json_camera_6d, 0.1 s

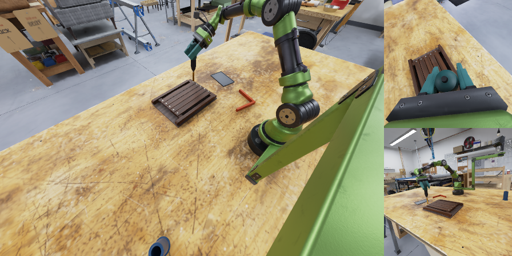R -15 -385 668, -69 63 34, -41 -74 54, 41. Camera 536, 0 -57 -82
{"arm": {"position": [-0.015, -0.385, 0.668], "rotation": [-0.592, -0.232, -0.772, -0.408, -0.739, 0.535], "gripper": 0.041}}

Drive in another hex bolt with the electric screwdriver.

{"arm": {"position": [-0.015, -0.385, 0.668], "rotation": [-0.593, -0.231, -0.771, -0.408, -0.740, 0.535], "gripper": 0.032}}
